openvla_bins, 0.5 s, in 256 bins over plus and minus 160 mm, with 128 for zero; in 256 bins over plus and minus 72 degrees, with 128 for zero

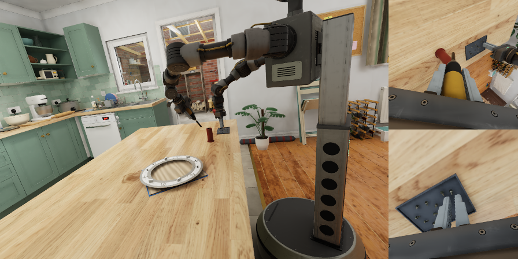R 219 -30 1476, 19 95 25, 45 -31 84, 9. L -18 -91 1192, 55 61 56, 42 -79 45, 30. Base. Camera 440, -15 -95 -28

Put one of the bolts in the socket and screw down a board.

128 133 129 127 125 127 22 128 128 128 128 128 128 3 128 128 128
